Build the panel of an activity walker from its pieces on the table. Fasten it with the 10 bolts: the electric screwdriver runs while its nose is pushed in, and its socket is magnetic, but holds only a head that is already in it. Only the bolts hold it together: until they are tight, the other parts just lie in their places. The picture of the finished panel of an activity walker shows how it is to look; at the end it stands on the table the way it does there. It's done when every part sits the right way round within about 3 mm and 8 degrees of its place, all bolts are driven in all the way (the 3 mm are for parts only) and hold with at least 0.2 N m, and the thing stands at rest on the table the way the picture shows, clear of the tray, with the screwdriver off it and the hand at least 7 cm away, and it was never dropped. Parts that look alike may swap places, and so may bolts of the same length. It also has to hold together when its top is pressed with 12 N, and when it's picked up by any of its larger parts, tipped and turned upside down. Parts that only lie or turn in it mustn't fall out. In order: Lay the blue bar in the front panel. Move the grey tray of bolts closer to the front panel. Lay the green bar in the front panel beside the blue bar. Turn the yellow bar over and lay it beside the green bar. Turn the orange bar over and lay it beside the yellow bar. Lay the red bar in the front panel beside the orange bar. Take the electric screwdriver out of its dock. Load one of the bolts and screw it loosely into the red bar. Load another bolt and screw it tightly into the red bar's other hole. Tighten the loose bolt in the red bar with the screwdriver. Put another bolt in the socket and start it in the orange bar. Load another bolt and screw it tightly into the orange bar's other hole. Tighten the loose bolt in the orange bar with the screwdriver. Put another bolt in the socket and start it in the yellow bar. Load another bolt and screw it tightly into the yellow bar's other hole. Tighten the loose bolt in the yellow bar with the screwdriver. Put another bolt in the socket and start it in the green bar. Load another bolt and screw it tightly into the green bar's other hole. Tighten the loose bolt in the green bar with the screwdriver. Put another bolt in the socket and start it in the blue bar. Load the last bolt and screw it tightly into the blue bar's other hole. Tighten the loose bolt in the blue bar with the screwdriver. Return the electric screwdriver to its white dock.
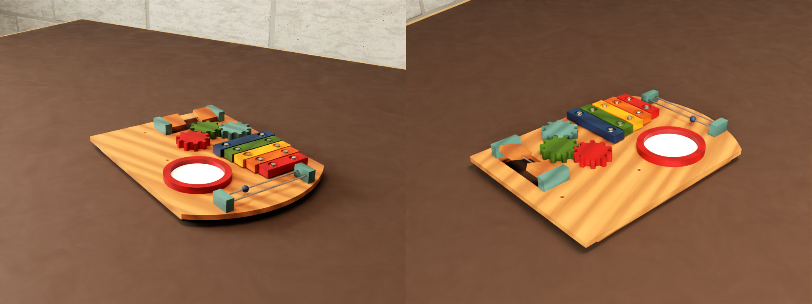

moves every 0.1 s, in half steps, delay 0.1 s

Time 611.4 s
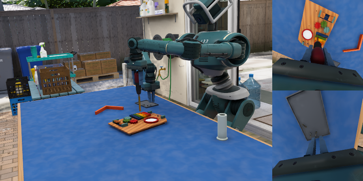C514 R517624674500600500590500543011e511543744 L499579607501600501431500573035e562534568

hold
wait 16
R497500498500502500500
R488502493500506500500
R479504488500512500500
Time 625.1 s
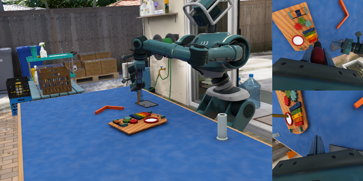C514 R500616656518583447441552561002e515549753 L500576612491595529498471596035e568541560

R476498470463442537500 L502494513508528514500
R476498473462444538500 L502494513508526514500
R478498474463446541500 L500496512508524514500
R478496474462450543500 L499498513507522511500
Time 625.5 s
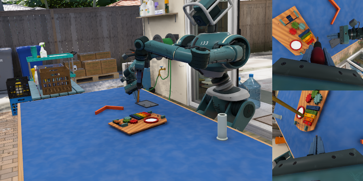C514 R496616651522572434412543517002e515556752 L500575615488592537520466592035e569543558

R480496470461452545500 L497502517506518510500
R479498468461454549500 L496506519
R485500462465460545500 L497508517
R493502459477474528500 L498508512500500500500
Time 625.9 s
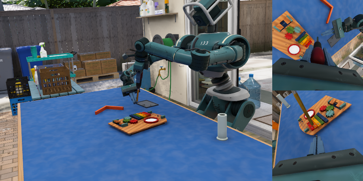C514 R491615644525560424403512477002e516564749 L499576618487590541531465588035e569546558

R503504463488488514500e495512472 L498506508
R504504477 L498502503
hold
hold
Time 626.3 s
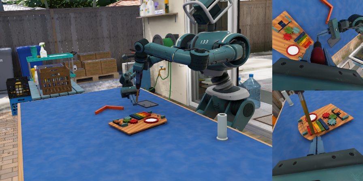C514 R491616638526556421405501468002e515568743 L499577620487590541531465588035e568545559

hold
hold
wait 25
L497498501
L491502500
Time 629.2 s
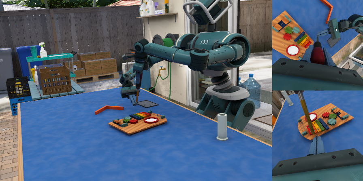C514 R491616638526556422405501469002e515568743 L499577620487590541531465588035e568545559

L487504499
L488506500
R501498503 L494506503
L499502506
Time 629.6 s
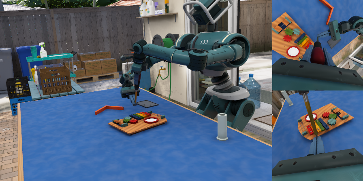C514 R491616638526556422405501469002e515568743 L497578620487590541531465588035e567546560

R500498500 L498498508
L501496507
L502498501
L504502498
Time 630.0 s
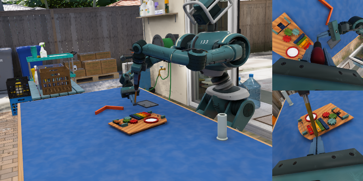C514 R491616638526556422405501469002e515568744 L496578621487590541531465588035e566546561

L503504495
hold
L502500501501498498500
L500498504500490496500
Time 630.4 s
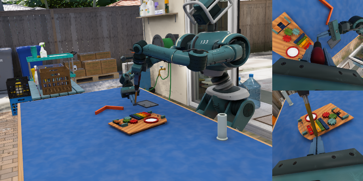C514 R491616638526556422405501469002e515568744 L497579620487590541531464588035e567546560

L499498506504476489500
L498498503508450477500
L497500501512428467500
L498500499515416462500
